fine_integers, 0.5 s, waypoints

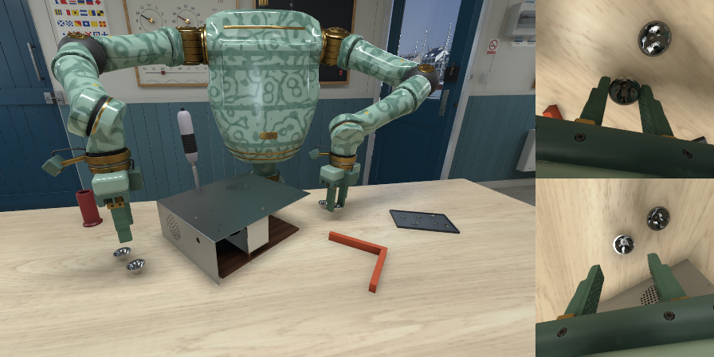R 524 -335 109, -1 0 -100, -95 -30 1, 54. L 370 159 42, -5 -2 -100, -46 89 1, 35. Base. Camera 981 -118 364, -93 12 -35, 14 99 -1
52450,-33516,10941,25257,-18534,-115,5392,37036,15901,4165,7385,-29948,131,3497,0,0,0

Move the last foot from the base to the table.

52388,-33493,10993,25343,-18564,-101,5392,37036,15901,2765,7399,-29966,173,3100,-1,1,0
